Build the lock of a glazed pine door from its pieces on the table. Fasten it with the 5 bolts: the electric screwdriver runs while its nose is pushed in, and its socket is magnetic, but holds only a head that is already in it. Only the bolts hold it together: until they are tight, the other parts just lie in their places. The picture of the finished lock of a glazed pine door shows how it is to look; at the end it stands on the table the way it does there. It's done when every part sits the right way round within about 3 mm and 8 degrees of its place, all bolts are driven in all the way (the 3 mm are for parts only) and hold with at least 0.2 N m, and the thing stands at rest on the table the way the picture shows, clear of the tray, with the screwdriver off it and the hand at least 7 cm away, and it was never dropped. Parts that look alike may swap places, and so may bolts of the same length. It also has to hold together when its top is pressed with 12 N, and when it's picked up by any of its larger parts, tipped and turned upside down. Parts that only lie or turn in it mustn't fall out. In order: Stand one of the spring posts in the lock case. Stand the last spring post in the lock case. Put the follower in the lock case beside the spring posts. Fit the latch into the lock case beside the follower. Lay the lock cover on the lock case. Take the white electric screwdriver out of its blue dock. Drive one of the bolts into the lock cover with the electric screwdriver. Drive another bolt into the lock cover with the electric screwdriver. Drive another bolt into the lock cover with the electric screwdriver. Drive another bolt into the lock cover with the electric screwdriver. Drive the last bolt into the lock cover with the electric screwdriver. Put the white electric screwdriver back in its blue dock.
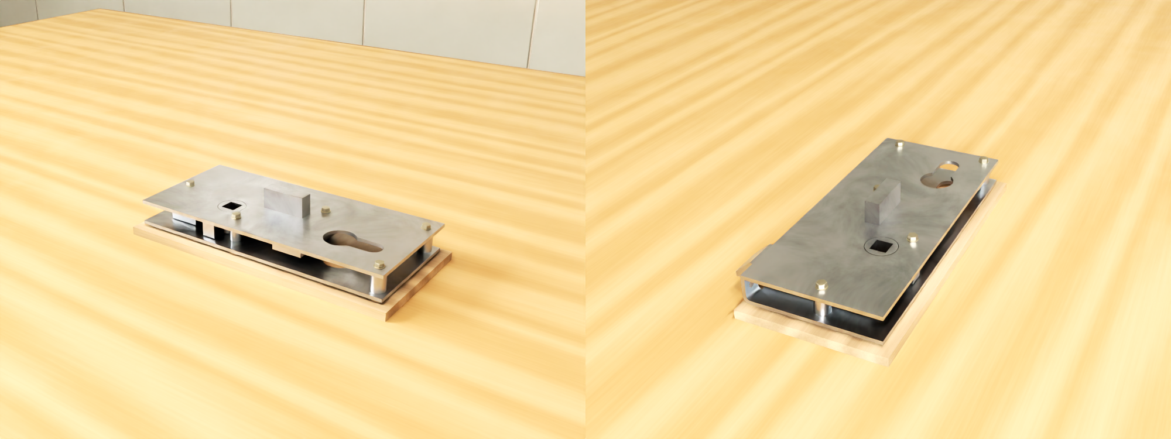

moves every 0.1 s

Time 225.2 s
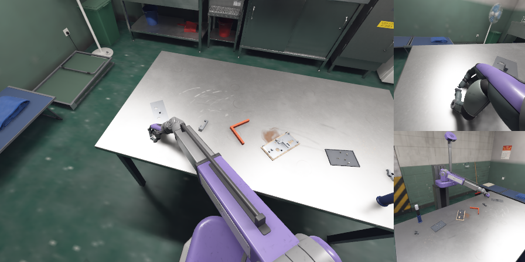C556 R434725388459586470441500581000t518534604i519559604m507534579r492530571l483531563e485674362 E517555

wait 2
Rt499501499
hold
R500498499501500498500
R500497499503500496500
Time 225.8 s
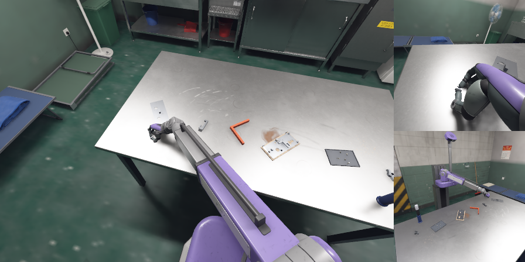C556 R434725388460587471441500581000t518534604i519559604m507534579r492529571l483531563e484674361 E517555

R500496498506500493500
R501495498508500490500
R500495498510500486500
R500495499512500484500
